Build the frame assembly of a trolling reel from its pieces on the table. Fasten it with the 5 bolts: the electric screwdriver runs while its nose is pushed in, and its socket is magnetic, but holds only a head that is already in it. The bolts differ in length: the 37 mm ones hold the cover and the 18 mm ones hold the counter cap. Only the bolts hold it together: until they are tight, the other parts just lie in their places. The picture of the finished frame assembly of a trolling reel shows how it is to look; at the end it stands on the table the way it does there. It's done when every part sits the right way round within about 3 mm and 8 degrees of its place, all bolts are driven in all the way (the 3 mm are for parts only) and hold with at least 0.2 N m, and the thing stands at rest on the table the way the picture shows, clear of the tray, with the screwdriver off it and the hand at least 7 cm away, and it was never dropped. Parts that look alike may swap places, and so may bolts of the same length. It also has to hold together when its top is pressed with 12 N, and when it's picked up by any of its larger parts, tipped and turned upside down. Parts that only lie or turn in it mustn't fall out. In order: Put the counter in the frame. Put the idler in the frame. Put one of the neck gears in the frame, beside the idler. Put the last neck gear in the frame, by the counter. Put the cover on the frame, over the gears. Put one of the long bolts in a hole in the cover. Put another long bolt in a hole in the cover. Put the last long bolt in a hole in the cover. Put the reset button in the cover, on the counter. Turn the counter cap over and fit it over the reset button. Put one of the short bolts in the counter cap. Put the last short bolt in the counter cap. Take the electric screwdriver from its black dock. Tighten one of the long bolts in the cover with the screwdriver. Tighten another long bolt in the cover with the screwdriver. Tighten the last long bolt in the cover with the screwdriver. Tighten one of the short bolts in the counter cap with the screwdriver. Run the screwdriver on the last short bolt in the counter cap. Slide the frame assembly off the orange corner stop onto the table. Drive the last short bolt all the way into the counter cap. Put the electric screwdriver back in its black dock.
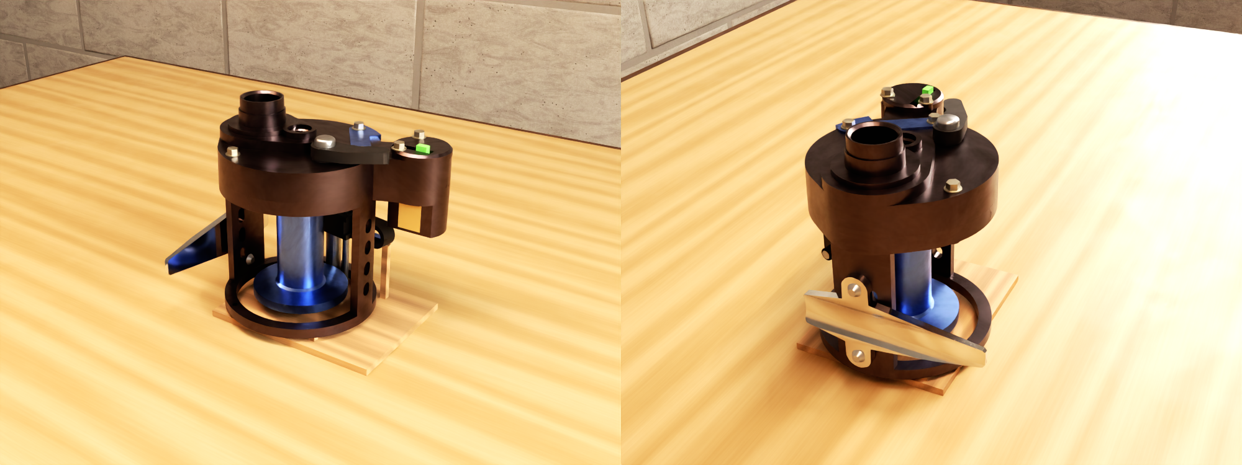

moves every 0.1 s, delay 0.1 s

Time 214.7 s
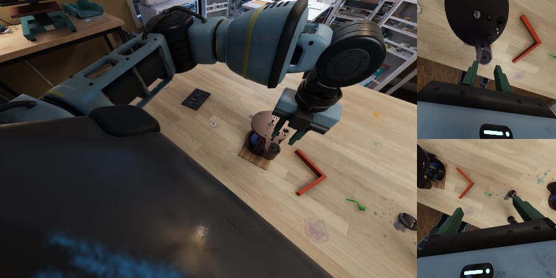C556 R619554263502593537600500494110e622528169 L546582303500600500588500452036e475536332 E538555

E390478
E367473
E349469
E337467
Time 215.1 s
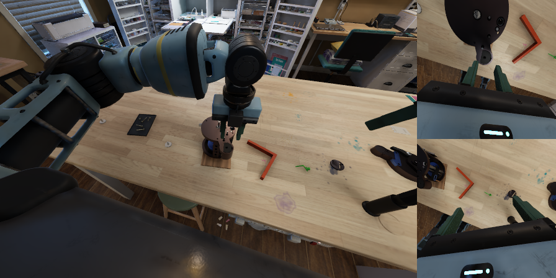C549 R584556318483593533589500546110e635530239 L501585315500600500600500504036e425538304 E507549

E333466
E335467
E344468
E359471
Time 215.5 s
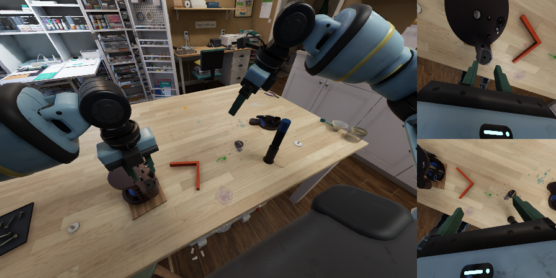C541 R502559350465593513536500593110e592534325 L442588293500600500572500569036e393542234 E465541

E380475
E405481
E434487
hold
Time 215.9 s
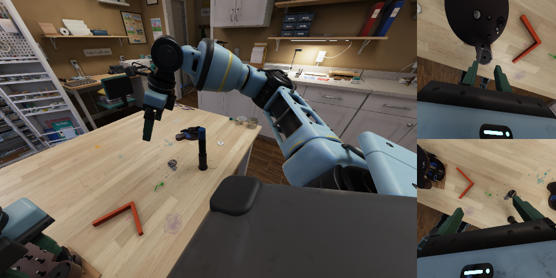C535 R446562338463593496490500600110e538536356 L418590260500600500534500594036e400544185 E439535

hold
hold
hold
hold
hold
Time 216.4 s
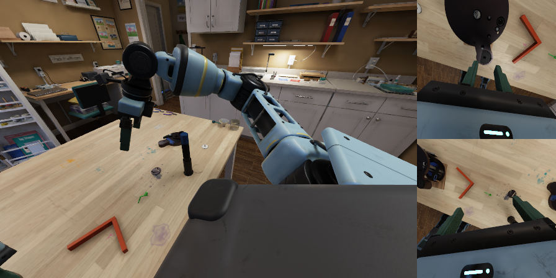C535 R440562335463593494485500599110e531536357 L416591256500600500529500596036e403544180 E436535

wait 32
R502501502500501500486 L499499498500501500500
R506505510498505498500 L494497491501504501500e498496488
R511510519497510497473 L489494482503506502500
R516513527496515496500 L484491474504509502500
R521516533495518495500 L480489468505511503500
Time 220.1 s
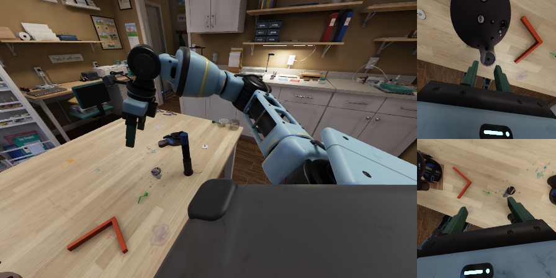C535 R444565341465594495495503600079e536538358 L413589250498600503535498593036e401544170 E436535

R524519536494520494500 L477489464505512504500
R525521537494520494500 L476489463505513504500
R525523538495520494500 L477489463504513504500e505498453
R523522534496518494483 L477489464504513505500
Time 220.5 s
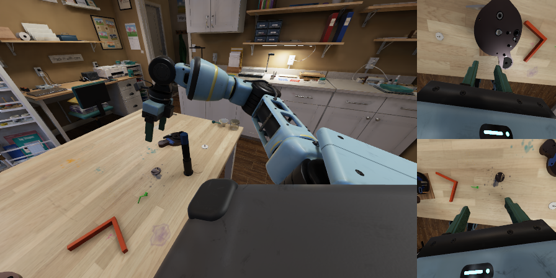C535 R454574357472596496526512596079e545543359 L403584234494599512553493585036e402544150 E436535

R517516526497514496500 L476488464505513505500
R512512518498510497476 L476488462504513505500
R510510515498509498500 L476487463504512506500
R512512518498510497500 L476487464504512506500
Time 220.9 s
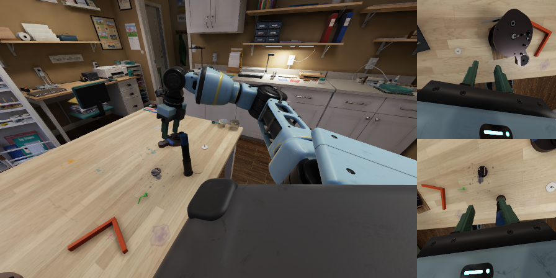C535 R461581368477597497545514588047e549545358 L392579218488597520569493572036e407545131 E436535

R517518526498514496500 L477486463504513506500
R521524532497518495500 L477487463503512506500
R523526534497520495500 L478489466503511506500
R521523531498518495479 L480490471503510506500
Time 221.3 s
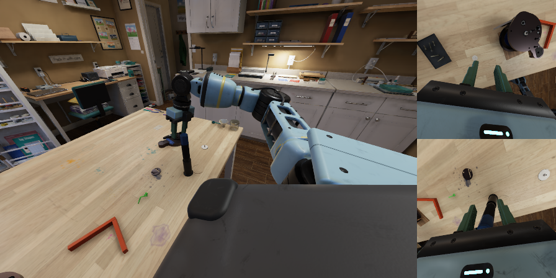C535 R469590380482598497565514575047e552548358 L382574202484594529581496558036e414547116 E436535

R514515521499512497500 L485493478502508505500
R509512516500508498500 L490496486501505503500
R512518522500512497500 L495499494
R517526530499517496500 L499499499
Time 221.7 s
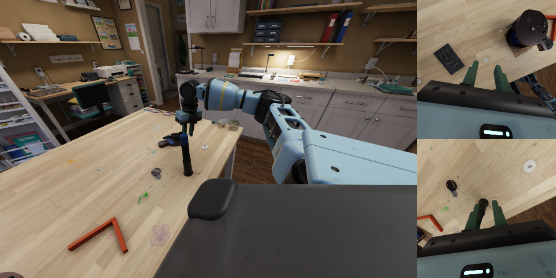C535 R476597389487599498579511561026e552549358 L376571193482593533587500549036e418547111 E436535

R520529534498519495500
R521529534499519495500
R521529532500518496500
R520530530500517496500
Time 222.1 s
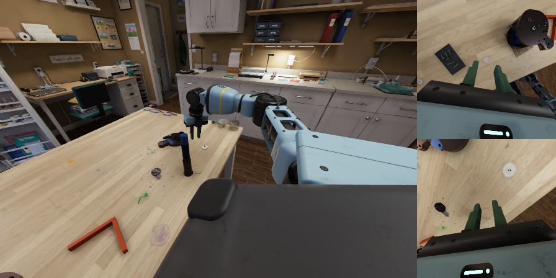C535 R485610404494600499593506535026e549552358 L376571193482593533587500549036e418547111 E436535

R520529528500517496500
R518525525501515496500
R513519519501511497500
R507513513501507498500e489502501
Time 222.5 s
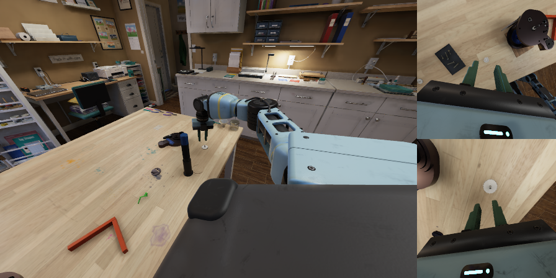C535 R493622415499600499599501512026e544556359 L376571193482593533587500549036e418547111 E436535

R503507506500504499500 Le501498499
R501501502e499499501
Le501498499
Re503502500
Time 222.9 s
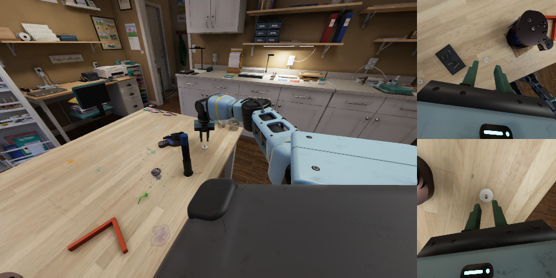C535 R495624417501600499600499507026e542553359 L376570193482593533587500549036e418546111 E436535

Le501496498
hold
hold
L500503499
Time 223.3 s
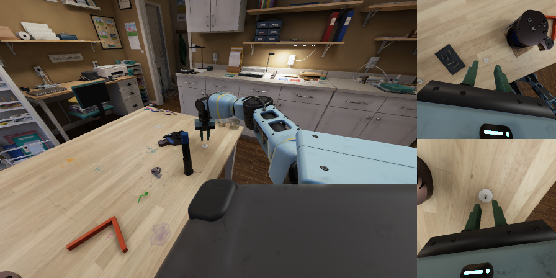C535 R495623417500600500600500507026e542553359 L377569193481592533587500549036e418545111 E436535

hold
hold
hold
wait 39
R499506502500499500500
